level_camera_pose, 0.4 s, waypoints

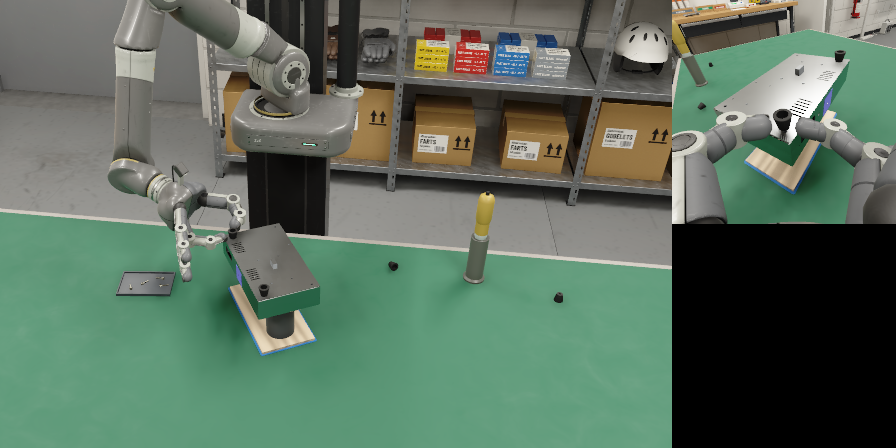R -189 881 1252, 83 20 -53, -56 14 -82, 22, tips 0 -24 158, 30 123 158, 0 21 160, -30 123 158. Base. Camera 1031, 2 56 83, 100 -3 0
R453720563583520447444514418022t500500500i500500500m500500500r500500500 B500500500

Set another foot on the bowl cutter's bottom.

Ri500501499r500501499
